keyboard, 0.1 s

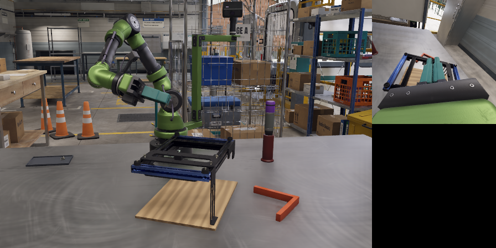R -59 152 978, 91 25 -33, -20 -43 -88, 6. Camera 431, 0 22 97, 100 0 0

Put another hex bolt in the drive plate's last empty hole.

> a2 f7 s6 i1 e3 l3 x6
